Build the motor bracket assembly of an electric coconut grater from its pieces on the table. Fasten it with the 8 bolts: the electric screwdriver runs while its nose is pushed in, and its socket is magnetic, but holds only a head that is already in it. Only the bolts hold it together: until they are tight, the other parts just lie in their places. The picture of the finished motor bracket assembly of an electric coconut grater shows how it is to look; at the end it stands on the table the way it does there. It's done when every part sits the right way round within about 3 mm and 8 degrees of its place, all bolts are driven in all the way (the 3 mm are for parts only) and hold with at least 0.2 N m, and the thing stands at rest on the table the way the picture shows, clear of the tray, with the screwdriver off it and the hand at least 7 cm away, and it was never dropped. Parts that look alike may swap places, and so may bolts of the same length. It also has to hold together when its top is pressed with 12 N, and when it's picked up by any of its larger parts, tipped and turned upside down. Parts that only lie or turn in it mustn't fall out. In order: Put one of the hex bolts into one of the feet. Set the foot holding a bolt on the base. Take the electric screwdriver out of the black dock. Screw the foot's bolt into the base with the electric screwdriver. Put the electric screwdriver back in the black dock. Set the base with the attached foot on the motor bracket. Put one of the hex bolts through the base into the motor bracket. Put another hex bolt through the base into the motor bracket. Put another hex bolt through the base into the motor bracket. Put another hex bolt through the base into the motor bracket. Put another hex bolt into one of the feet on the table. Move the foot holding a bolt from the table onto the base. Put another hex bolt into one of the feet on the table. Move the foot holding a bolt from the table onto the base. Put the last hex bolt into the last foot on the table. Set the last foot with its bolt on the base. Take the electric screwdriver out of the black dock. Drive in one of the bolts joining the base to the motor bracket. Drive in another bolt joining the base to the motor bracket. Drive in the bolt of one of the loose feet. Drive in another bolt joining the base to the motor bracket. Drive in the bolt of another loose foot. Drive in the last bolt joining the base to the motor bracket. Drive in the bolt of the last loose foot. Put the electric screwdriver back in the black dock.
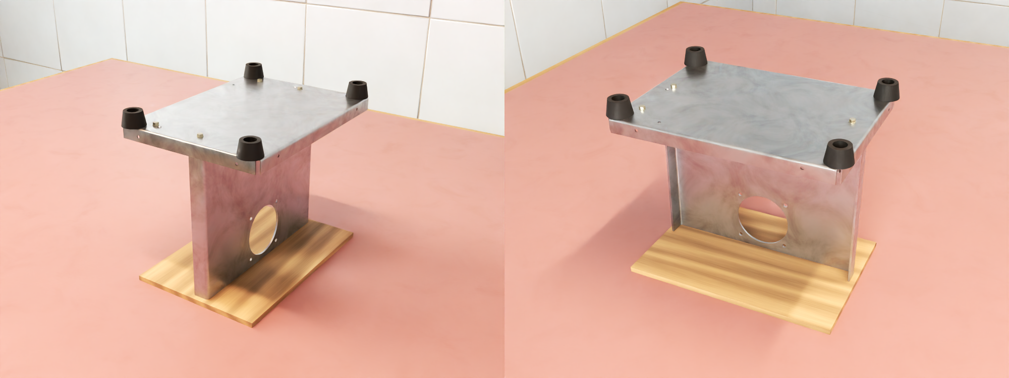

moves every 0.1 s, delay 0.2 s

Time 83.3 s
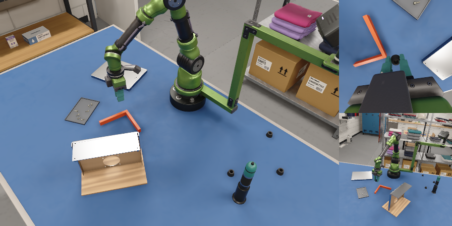C547 R444713474499600502455498589023e501602472

R468503543501493501500
R468503543501493501500
R468503542501492501500
R469502542500491501500
R470501543500492501500e473516515
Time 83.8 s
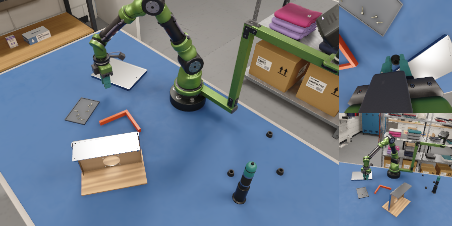C547 R426715497498600503443497582023e485609476

R470501543501492501500
R470502543501492501500
R474504539500493501500
R480505532500494501500
R487508521501496500500
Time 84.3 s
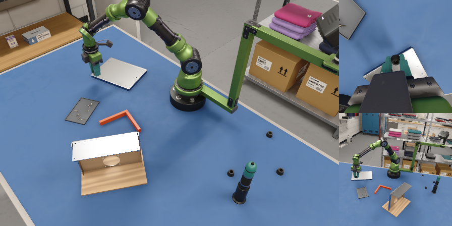C547 R411716517497600503433496574023e472619487

R492511511501498500500
R496512504
R499510501
R500507500
hold
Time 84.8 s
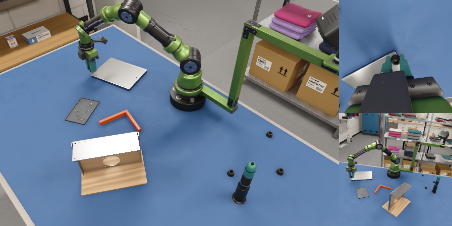C547 R406721525496600503429495570023e467624491

hold
hold
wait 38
R500502500
R501504500
hold
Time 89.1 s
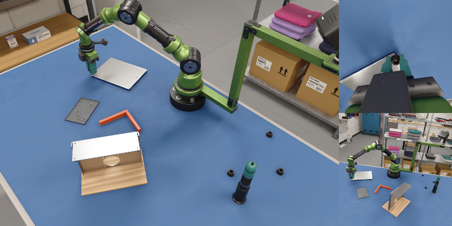C547 R406722525496600503429495571023e466625491

hold
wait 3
R500501500
R500504500
R500506500
hold
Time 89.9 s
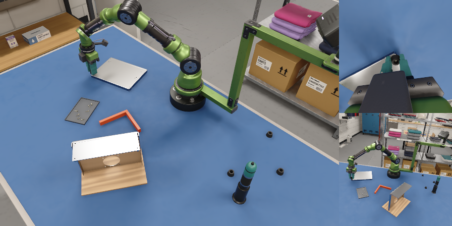C547 R406723525496600503429495571023e466625491

hold
hold
hold
hold
hold
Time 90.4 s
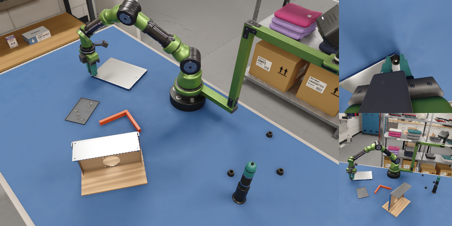C547 R406725525496600503429495571023e466626491

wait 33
R500500500500500500515
R500500500500500500509
hold
hold
hold
hold
hold
hold
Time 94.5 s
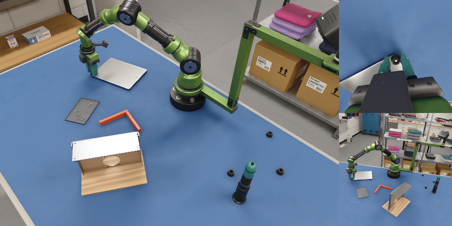C547 R406725525496600503429495571032e466626491

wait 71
R500498500
R500493500
R502485497499498500505
R507477491499496501500
R514472483499493501504
R522471475498488501500
R527472469497485502507
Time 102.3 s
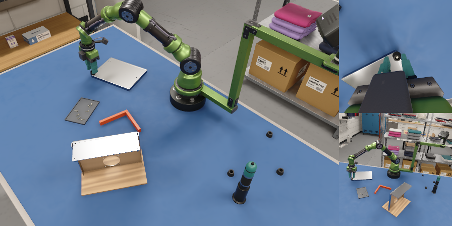C547 R408717523495600502427495568032e472619489

R529472466497485502500
R529472463497484501505
R531474462496484500500
R533477461496483500507
R533481462497483500500
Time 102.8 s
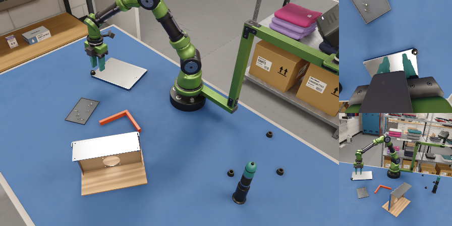C547 R425701503492600494410496543042e493604486

R534483461497484500503
R535484460497484500500
R536486459498484500503
R537490459498484499500
R537493458498484499500
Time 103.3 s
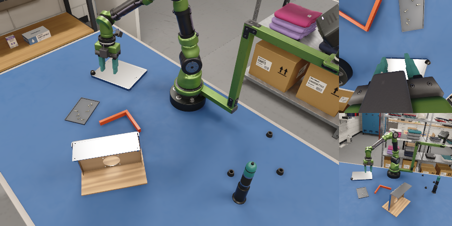C547 R443691483494599488401496515050e516598485

R538496458498484499500
R539498459498484499505
R539500460498485499500
R539502461499485499503
R540505462499485499500
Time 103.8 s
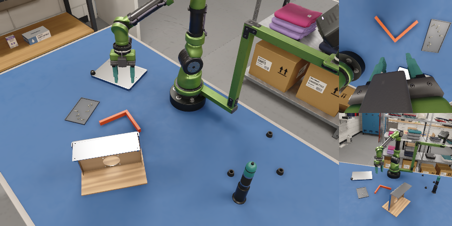C547 R464689461499599484401496486055e532598488

R540506462499486499500
R538507462499487499500
R538506462498487499505
R538504461498488499500
R539503461498489499500e500500498
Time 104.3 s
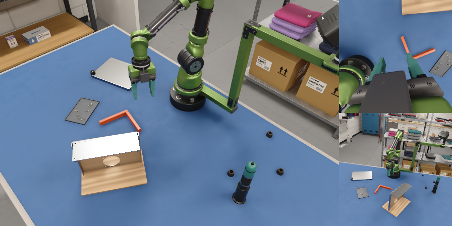C547 R485692441504598483408497461063e538599491

R540502460498490498500
R539501461497490498500
R538500460497491498500
R538498459497492497500
R539496459497492497500
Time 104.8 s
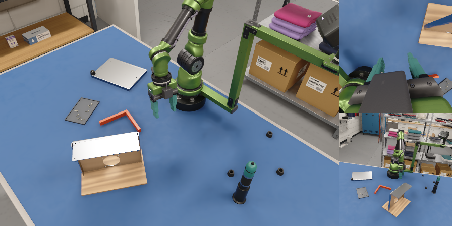C547 R506693421509598481417497445063e536598490

R539495459496493497500
R539493458496494496500
R538491458496495496500
R538490459496496496500
R538490459495497495500
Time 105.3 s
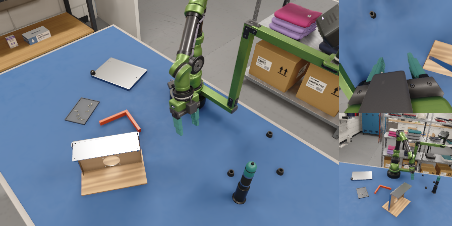C547 R527690400517596478424498435063e526598480

R539490459495497495500
R539489460495498495500
R538488459495498495500
R537488459496498495500
R535488460496499495500
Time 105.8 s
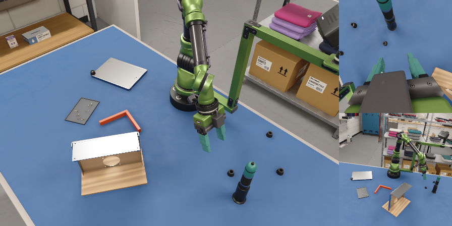C547 R548685380526592472428499431063e518600465

R531492465496499495500
R525500472497499497500
R517507480498500498500
R510511488
R505510493499500499500
